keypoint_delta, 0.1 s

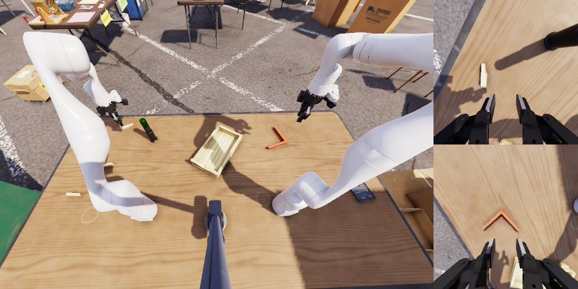R 408 551 525, 0 100 0, -36 0 -93, 36. L -567 682 606, 0 100 -1, 59 -1 -81, 36. Camera 1573, 0 84 54, 100 0 0

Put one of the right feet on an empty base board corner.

R500500500 L470513524502501504498500501
